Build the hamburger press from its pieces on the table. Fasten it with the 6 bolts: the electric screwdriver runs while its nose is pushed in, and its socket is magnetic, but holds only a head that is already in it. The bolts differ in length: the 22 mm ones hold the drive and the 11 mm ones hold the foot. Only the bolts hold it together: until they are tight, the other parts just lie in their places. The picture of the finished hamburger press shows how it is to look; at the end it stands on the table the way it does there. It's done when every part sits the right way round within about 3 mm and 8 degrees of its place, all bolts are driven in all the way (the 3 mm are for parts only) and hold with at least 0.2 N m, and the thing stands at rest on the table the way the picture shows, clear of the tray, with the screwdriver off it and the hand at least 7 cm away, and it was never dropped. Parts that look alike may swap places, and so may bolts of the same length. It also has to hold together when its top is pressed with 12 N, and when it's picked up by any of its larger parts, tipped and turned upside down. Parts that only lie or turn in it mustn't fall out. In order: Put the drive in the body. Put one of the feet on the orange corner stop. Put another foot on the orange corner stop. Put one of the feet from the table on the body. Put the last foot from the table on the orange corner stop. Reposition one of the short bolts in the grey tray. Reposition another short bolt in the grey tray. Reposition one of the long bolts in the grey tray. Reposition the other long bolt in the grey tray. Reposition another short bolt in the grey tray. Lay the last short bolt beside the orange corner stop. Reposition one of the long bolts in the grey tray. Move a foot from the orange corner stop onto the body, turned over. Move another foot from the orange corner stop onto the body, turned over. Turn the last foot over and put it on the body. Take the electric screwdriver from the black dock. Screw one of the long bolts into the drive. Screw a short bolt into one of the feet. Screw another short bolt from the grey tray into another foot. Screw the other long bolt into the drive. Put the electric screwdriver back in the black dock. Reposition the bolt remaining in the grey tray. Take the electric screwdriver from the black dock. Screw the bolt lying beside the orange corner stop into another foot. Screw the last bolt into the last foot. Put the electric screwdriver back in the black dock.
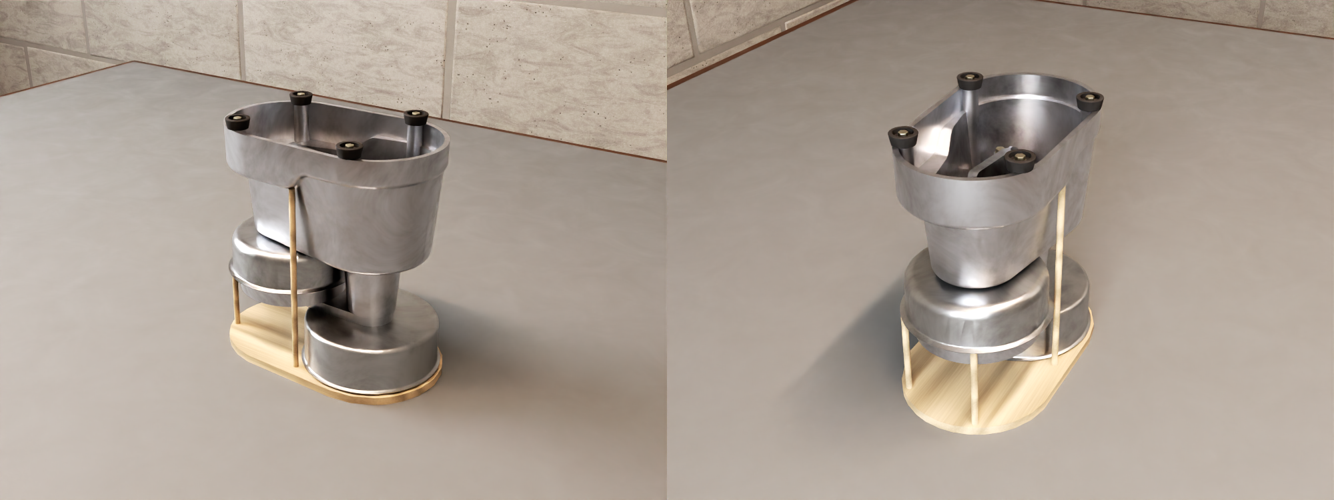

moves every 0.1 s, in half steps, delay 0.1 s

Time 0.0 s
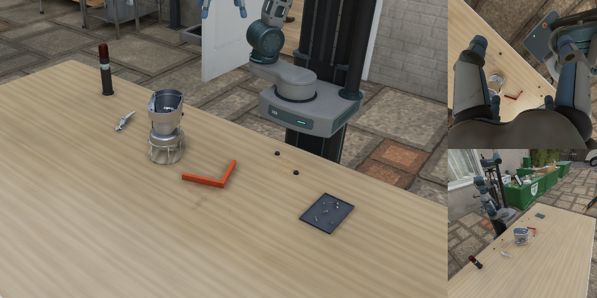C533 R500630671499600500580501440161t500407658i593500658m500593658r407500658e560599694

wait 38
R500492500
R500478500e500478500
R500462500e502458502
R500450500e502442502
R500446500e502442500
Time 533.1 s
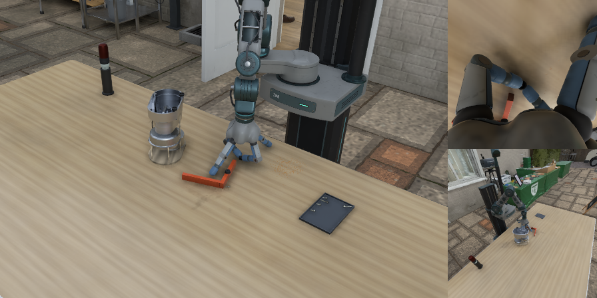C533 R519728580499600499567500426009t500486627i628500635m500514627r375500637e524599613

hold
Ri495500505m500503500
Ri494500506
Rr503500503
Ri493500507r504500503
Ri492500507r504500504
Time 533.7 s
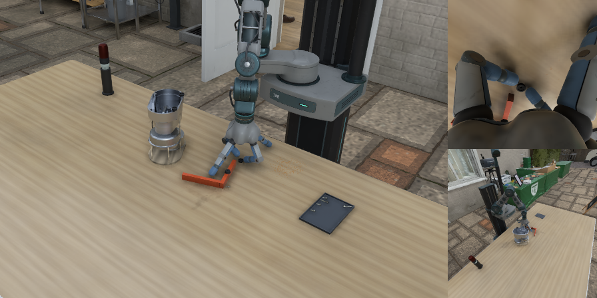C533 R519728580499600500567500426024t500478627i628500634m500521628r373500635e523599613

Ri491500508
hold
Rr506500505
Ri492500507r505500505
Ri489500510r507500506
Rr508500507
Ri488500511r509500508
Ri490500509r508500507
R498506498i489500510
R498494498i488500511r508500507
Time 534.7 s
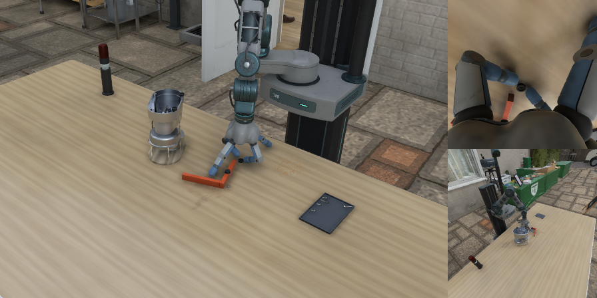C533 R519728580500600500567500426024t500478627i628500634m500521628r373500635e523599613

R498486498i487500511r508500507
R500482502i488500510
R500486502r504500504
Ri499500501r499500499
Ri507500494r496500497
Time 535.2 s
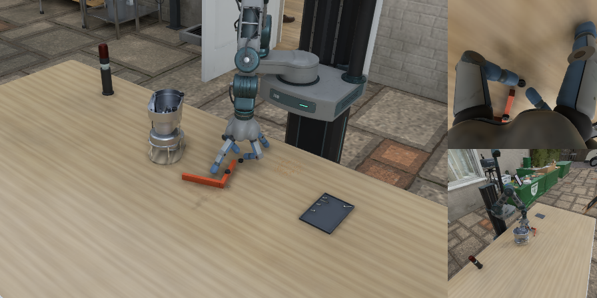C533 R519725580500600500567500426024t500478627i615500645m500521628r381500642e524597615

R500500500i509500493r495500496
Ri507500494
hold
hold
hold
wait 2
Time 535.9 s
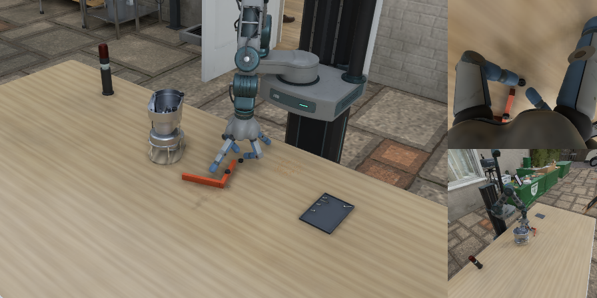C533 R519725580500600500567500426024t500478627i624500638m500521628r376500638e524597615

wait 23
R500498500
R500490500
R499484496500502500500
R497488488
R496498482500504500500
R497508486
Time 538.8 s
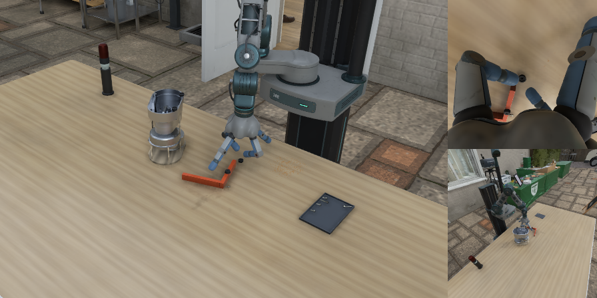C533 R519722579500600500566500425024t500478627i624500638m500521628r376500638e524596616

R499512494
hold
hold
R500500500
hold
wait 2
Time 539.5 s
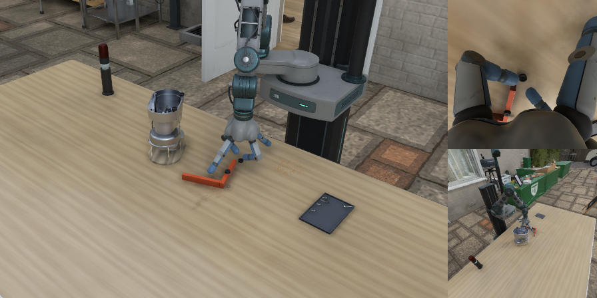C533 R518724577500600500566500425024t500478627i624500638m500521628r376500638e523597614

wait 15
R500502500
R500510502
R501518504
R500520502
R500520502
R500518500i501500499
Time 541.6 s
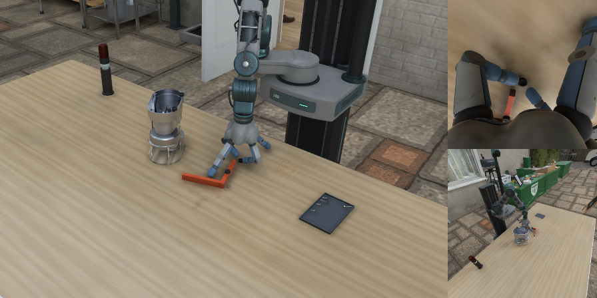C533 R518727578500600500566501425024t500478627i625500638m500521628r375500638e523599612

R500520502i501500499e499516494
R500520502
Ri498500502
Ri496500504
Ri495500505r504500504
Ri493500506r505500504
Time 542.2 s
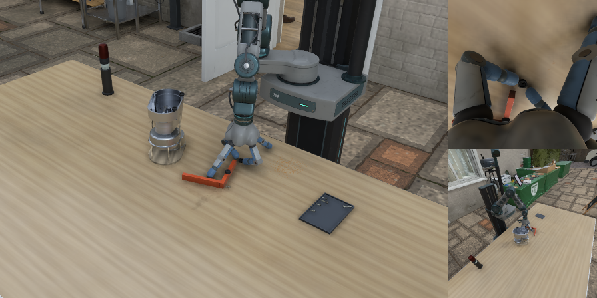C533 R518729578499600500566500425024t500478627i629500633m500521628r373500635e523600612

Ri492500508r505500505
hold
Ri490500510
Ri490500509r507500506
Ri489500510
Rt500505500i492500508m500495500
Ri495500505r505500505
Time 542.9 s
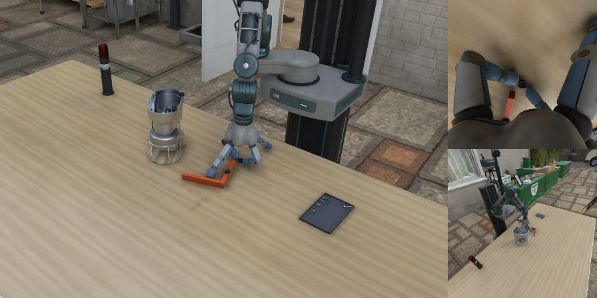C533 R519729578500600500566500425024t500478627i628500634m500521628r372500634e523600612

Rt500505500i495500505m500495500r504500504
Rt500505500i495500504m500495500
Rt500505500m500495500
Rt500505500m500495500
Rt500500499i495500505m500498498
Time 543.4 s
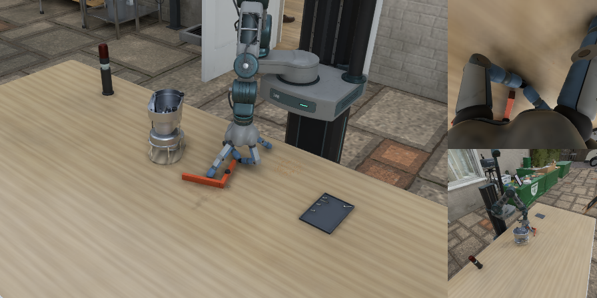C533 R518729578500600500566500425010t500486628i628500634m500515628r372500634e523600612

Ri493500507r507500506
Rr507500507
Rr508500508
Rt500501499
R498508502r506500506
R498504502r507500507
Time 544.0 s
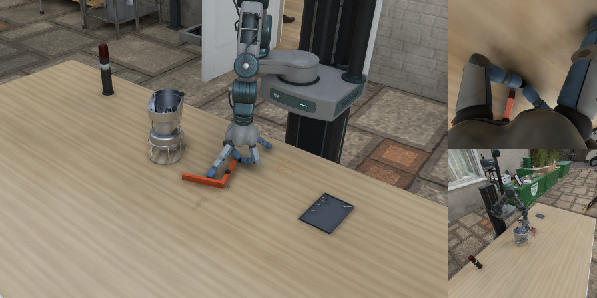C533 R518729578500600500566500425009t500486627i629500634m500514627r372500634e523600612

R498500502t500501500r507500507
R498492502i493500507
R498484502i493500507r507500507
R500476500i493500507r507500507
R500474500m500499499
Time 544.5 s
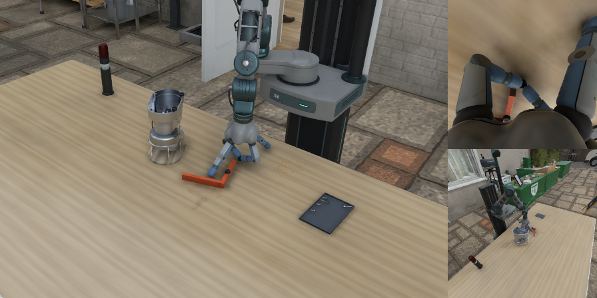C533 R518726578500600500566500425009t500486627i622500640m500514627r378500640e523599614

R500478500
R500488500i498500501
Ri499500501
Ri499500501
R500500500i496500503
